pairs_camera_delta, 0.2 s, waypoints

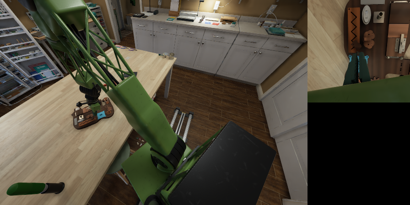R -446 96 787, -24 75 61, -69 -57 43, 5. Base. Camera 710, 0 -63 -78

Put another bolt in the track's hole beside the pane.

position x=+1 y=+3 z=+5 rotation rx=+0.0 ry=+0.6 rz=+0.1 grip=-5 | base forward=+0 left=+0 turn_left=+0.0
